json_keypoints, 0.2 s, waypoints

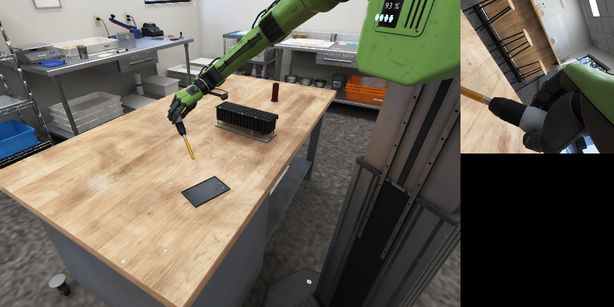R 346 -598 204, 55 -18 -81, 71 62 35, 25, tips 15 26 124, 24 67 125, 6 64 126, -10 44 55. Base. Camera 518 274 606, -34 -77 -54, -91 41 0
{"arm": {"points": [279.7, -576.5, 301.6, 330.5, -612.2, 196.5, 362.1, -584.7, 211.9], "thumb": [15.4, 25.7, 124.2], "index": [23.8, 67.1, 125.1], "middle": [5.8, 63.6, 125.5], "ring": [-10.0, 43.6, 55.5]}, "base": [0.0, 0.0, 0.000]}

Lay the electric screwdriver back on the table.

{"arm": {"points": [283.3, -583.0, 287.4, 328.6, -610.3, 178.6, 352.8, -597.2, 189.5], "thumb": [16.5, 46.6, 118.1], "index": [22.2, 56.4, 121.9], "middle": [5.7, 59.5, 123.6], "ring": [-9.9, 43.3, 55.3]}}
